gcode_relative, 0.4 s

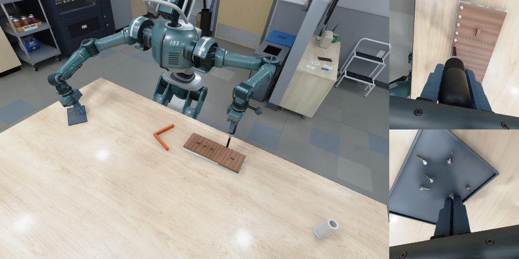R 507 -312 778, -10 36 -93, -96 -26 0, 2. L 285 507 932, 0 0 -100, 100 -1 0, 32. Base. Camera 1007 639 1612, -64 -29 -71, -49 87 9

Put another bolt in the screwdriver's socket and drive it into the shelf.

T1 G91 G1 X0.0 Y0.0 Z0.0 A0.0 B0.0 C0.0 S0.0
T2 G91 G1 X-1.2 Y0.8 Z-1.6 A0.0 B0.0 C0.0 S0.0
